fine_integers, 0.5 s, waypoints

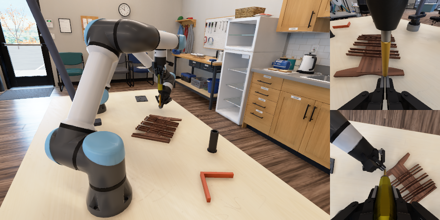R 474 196 252, 1 -1 -100, 14 -99 1, 29. L 491 212 68, -53 -64 -56, -77 64 0, 2. Camera 39 -926 521, 36 85 -37, 92 -38 3
47413,19555,25242,31216,2223,159,2854,49113,21216,6812,9334,-19995,5005,190

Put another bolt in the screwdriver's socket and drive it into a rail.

47415,19569,25225,31251,2225,169,1877,49112,21216,6812,9334,-19995,5005,1400
